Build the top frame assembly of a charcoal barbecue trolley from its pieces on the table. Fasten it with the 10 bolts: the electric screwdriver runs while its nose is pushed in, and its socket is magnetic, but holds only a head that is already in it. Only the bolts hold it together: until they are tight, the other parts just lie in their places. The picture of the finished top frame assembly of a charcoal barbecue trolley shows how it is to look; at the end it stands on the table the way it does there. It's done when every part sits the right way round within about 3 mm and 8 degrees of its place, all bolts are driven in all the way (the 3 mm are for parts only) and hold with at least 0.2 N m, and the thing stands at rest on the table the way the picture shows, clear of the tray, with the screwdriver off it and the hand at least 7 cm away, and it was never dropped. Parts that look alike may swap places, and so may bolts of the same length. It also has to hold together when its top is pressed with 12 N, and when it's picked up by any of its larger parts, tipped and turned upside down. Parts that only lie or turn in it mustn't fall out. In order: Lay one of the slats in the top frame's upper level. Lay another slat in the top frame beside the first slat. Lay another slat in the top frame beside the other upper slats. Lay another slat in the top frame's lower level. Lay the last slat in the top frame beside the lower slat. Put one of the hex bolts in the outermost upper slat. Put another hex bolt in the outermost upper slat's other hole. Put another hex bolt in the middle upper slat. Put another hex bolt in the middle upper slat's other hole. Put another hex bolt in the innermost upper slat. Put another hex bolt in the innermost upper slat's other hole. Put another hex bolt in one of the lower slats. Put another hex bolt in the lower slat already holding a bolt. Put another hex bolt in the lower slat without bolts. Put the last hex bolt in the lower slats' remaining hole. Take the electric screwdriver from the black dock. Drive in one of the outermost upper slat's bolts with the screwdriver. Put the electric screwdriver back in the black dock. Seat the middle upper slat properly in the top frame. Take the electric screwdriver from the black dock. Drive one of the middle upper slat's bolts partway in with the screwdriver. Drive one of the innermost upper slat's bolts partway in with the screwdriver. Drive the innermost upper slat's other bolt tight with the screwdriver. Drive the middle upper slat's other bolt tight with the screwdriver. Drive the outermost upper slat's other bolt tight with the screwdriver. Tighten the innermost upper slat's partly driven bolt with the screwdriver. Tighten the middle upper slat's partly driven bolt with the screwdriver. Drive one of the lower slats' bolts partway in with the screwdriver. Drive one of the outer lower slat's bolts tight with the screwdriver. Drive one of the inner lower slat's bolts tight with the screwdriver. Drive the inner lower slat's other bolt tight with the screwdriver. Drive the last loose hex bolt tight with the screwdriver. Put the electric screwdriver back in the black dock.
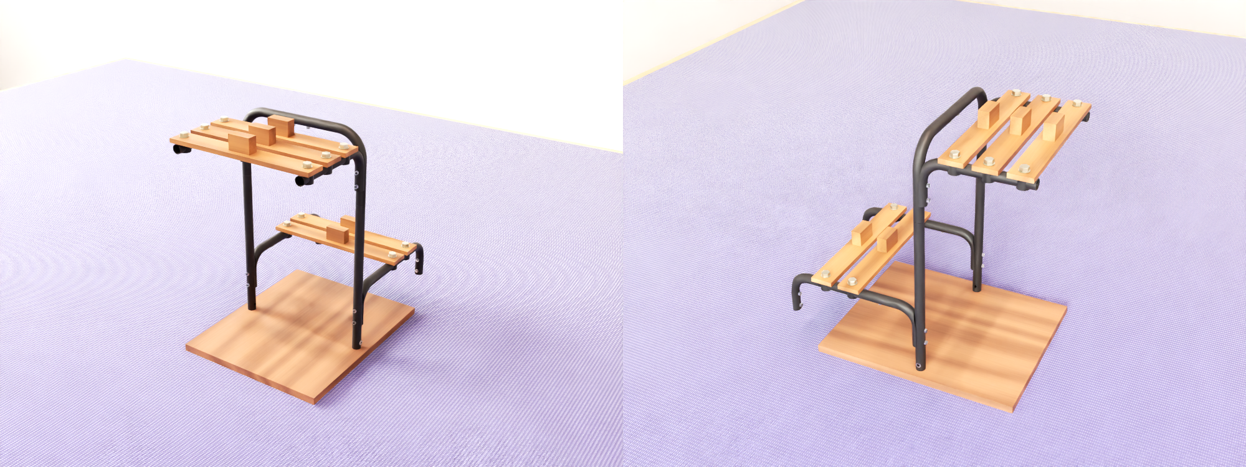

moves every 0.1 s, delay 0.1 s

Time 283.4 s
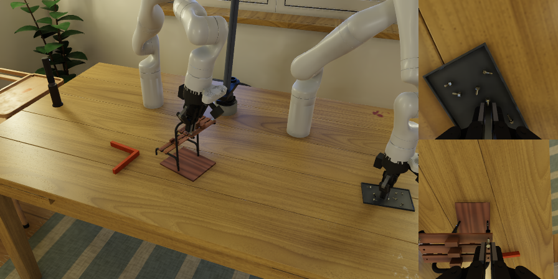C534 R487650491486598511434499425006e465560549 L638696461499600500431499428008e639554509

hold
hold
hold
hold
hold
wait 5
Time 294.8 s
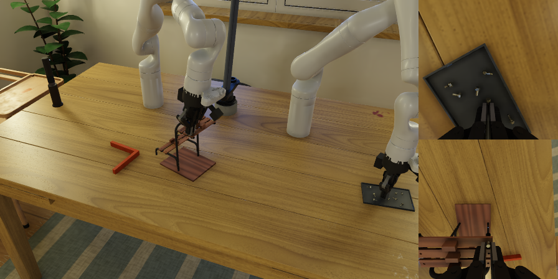C534 R487652491488599511434500425006e465560549 L638696461499600500430499429002e640554509

hold
hold
hold
hold
hold
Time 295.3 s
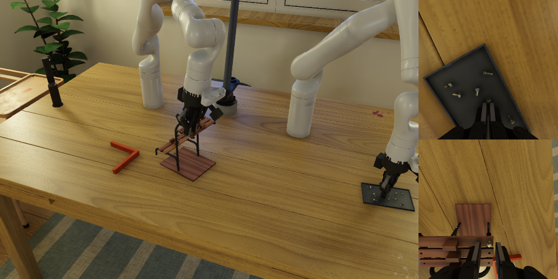C534 R487652491488599511434500425021e464560549 L638696461499600500430499429002e640554509

hold
hold
hold
hold
hold
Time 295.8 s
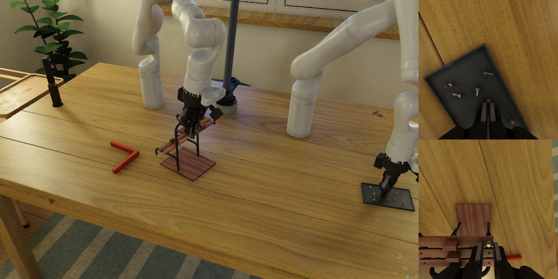C534 R487652491488599511434500425014e465560549 L638696461499600500430499429002e640554509

hold
hold
hold
hold
hold
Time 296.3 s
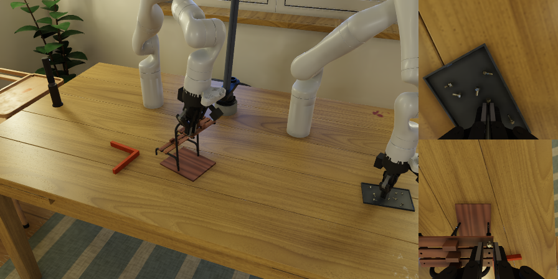C534 R487652491488599511434500425014e465560549 L638696461499600500430499429002e640554509

hold
hold
hold
hold
hold
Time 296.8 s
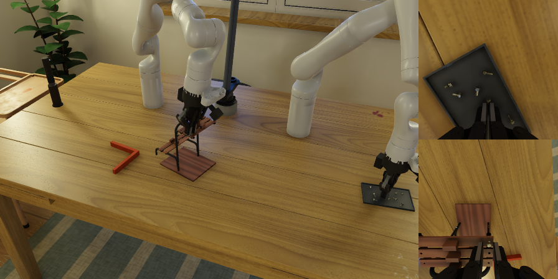C534 R487652491488599511434500425014e465560549 L638696461499600500430499429002e640554509

hold
hold
hold
hold
hold
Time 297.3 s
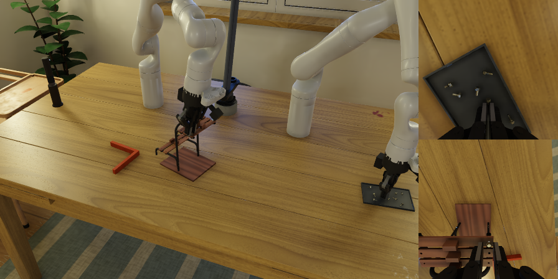C534 R487652491488599511434500425014e464560549 L638696461499600500430499429002e640554509

hold
hold
hold
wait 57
R500499499 L500500500
R501495499 L500495500
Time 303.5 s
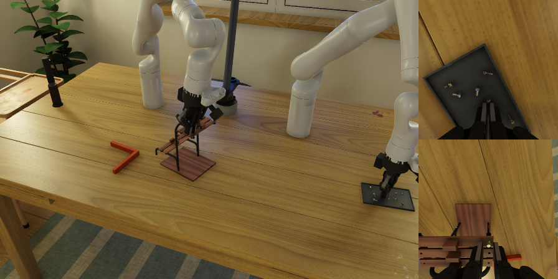C534 R487652491488599511434501425014e465560549 L638696461499600500430499429002e640554509

R503489499500501500500 L499488501500501500500
R509484499499507498500 L497478502501506501500
R516482499497515497500 L493473505503512502500
R523491501496523495500e507494509 L486478509505520504500e513498517
R528501504496528493504e515491515 L480487513507527507500
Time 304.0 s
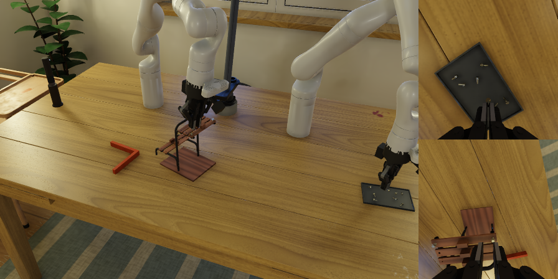C534 R491646490492599510426501433014e465559550 L637688463498600501424499435002e639550515

R527506505497530493500e517491517 L478493515507530508500e526514506
R526504504497530492500 L479493514506530509500e534521507
R526505503498529492500 L479495515506530509500e541530505
R526506504500529492500 L479494514505530510500e541535503
R526506505501529491500 L478494514505530511500
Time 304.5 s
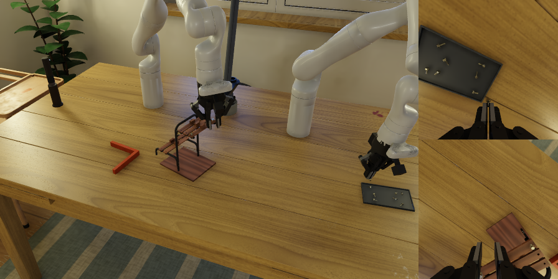C534 R507648492511599504402511486018e471555557 L623682471488598517401490488002e654558520

R526506505501530491500 L478494514504530513500
R526506504503530491500 L477495515504531514500
R528506505505530490500 L478495516503531515500
R527506504506530490500 L476494516503531516500
R529505505507530489500 L476493516502531517500
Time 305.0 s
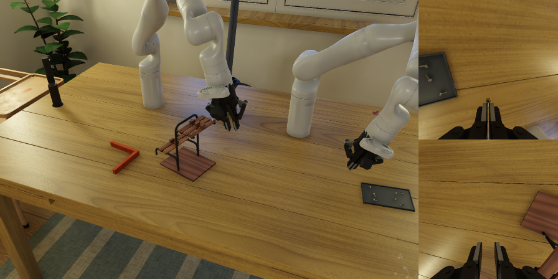C534 R522651494528596499413526542018e472552561 L611678481479592532415467541002e666571518

R529506506508531488500e505496508 L475493516501531519500
R530505505510531488500 L475493517501531520500
R531506505512531488500 L474493517500531521500
R531507505513531487500 L474493517499530522500
R532507506515531486500 L474492518499530524500
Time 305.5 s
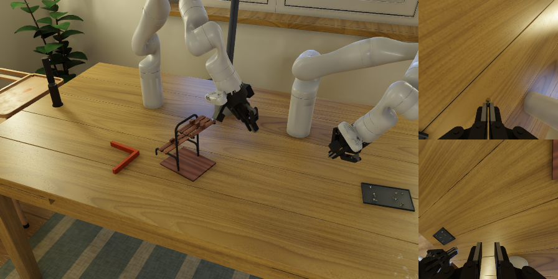C534 R538654496546589495458527586018e474551565 L598673491471583547467445577002e673587512

R533507507517530485500 L473492518498530526500
R533507506519530485500 L474492517498528526500
R532508506520529485500 L476493515498525524500
R532507506521527484500 L481494512498518519500
R531507506522526484500 L488496508498512513500
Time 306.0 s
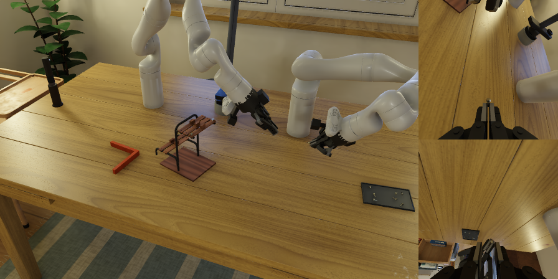C534 R555658499565576492516497599018e475552563 L587669501463571560534450580002e676609504

R531507505523524485500 L494498504499506507500
R532507505522521485500 L498500502500502503500
R529509503518516488500
R525511501511510492500e510516489
R521510500505505495500
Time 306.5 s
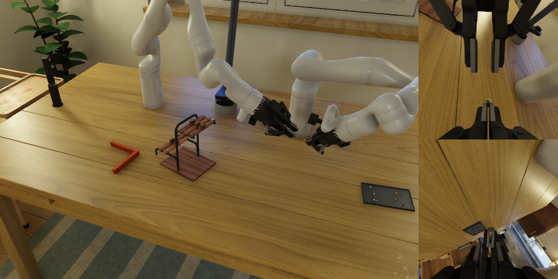C534 R570663501578562491545455577018e477558557 L585668502461568562544455577002e676615503

R516509500 L500500500
R509506499
R504502500
hold
R500500500
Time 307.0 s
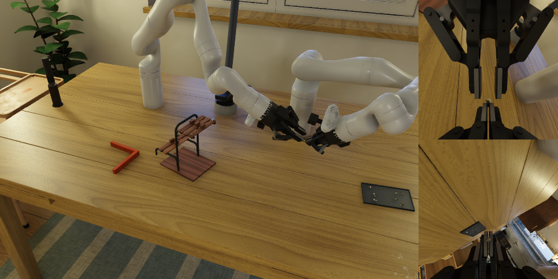C534 R576667501579560490545452575018e481563554 L585668502461568562544455577002e677615503

hold
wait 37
R503502500
R507504499
R508505500
R506504500
